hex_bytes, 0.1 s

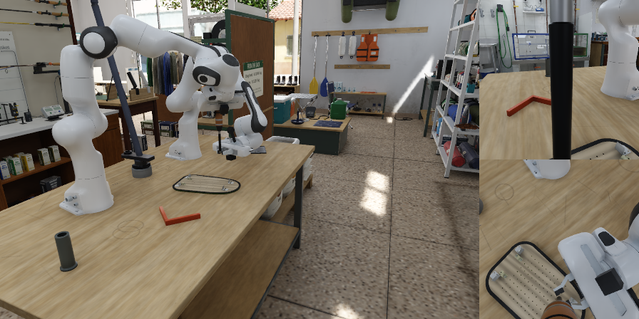R -98 263 1443, -23 82 53, 92 0 39, 33. L -91 448 1451, -64 0 -77, -77 1 64, 18. Camera 605, -1 32 95, 100 2 0

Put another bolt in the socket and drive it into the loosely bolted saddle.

7FE8027F8800800800B6F800800800800800800C7F
